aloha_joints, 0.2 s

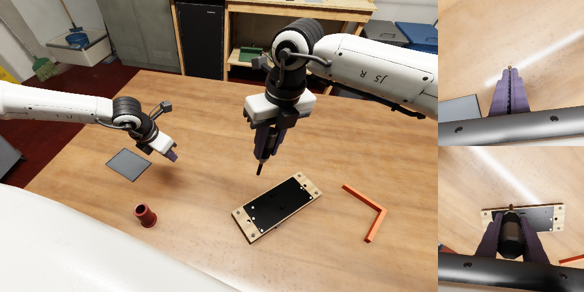R joints 92 4 -91 77 -87 90 33, 468 39 225, 0 0 -100, 64 -76 0, 30. L joints 89 71 -118 114 -115 50 40, 446 330 77, 30 -7 -95, -23 -97 0, 2. Torso joints 406. Base. Head 23 50. Camera 141 30 610, 59 25 -77, 39 -92 0
[1.551, 1.234, -2.053, 1.983, -2.008, 0.869, 0.694, 0.01, 1.613, 0.067, -1.584, 1.340, -1.527, 1.568, 0.573, 0.24, 0.406, 0.000, 0.000, 0.000, 0.397, 0.874]

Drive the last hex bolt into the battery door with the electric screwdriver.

[1.512, 1.235, -2.053, 2.000, -2.000, 0.678, 0.376, 0.00, 1.614, 0.067, -1.583, 1.340, -1.526, 1.569, 0.573, 0.16, 0.406, 0.000, 0.000, 0.000, 0.396, 0.874]
